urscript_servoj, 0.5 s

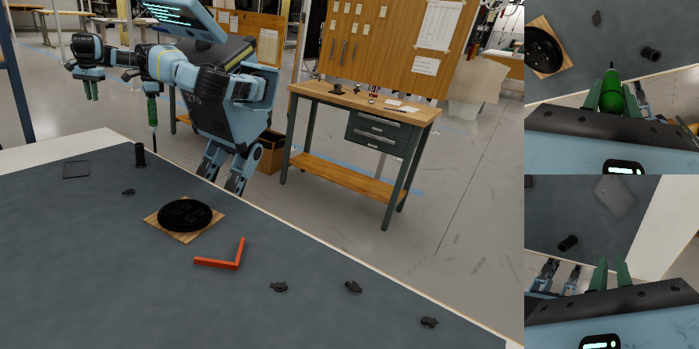R joints 113 58 -70 113 97 -107 27, 448 -292 1047, 0 1 -100, 49 -87 -1, 16. L joints 126 18 -82 111 104 -97 65, 384 23 1056, -1 0 -100, -49 -87 0, 33. Torso joints 423. Base. Camera 1107 1060 1466, -73 -50 -47, -61 79 10
servoj([1.9738, 1.0107, -1.2243, 1.9710, 1.6918, -1.8661, 0.4648]) # right
rq_move(218) # right
servoj([2.1920, 0.3196, -1.4338, 1.9331, 1.8163, -1.6849, 1.1372]) # left
rq_move(179) # left
set_torso([0.423])
set_base([0.000, 0.000, 0.0000])

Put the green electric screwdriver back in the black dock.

servoj([1.9584, 1.0121, -1.2328, 1.9711, 1.6831, -1.8542, 0.4610]) # right
servoj([2.2121, -0.0078, -1.4320, 1.6855, 1.8045, -1.6713, 1.2042]) # left
rq_move(255) # left
set_torso([0.428])
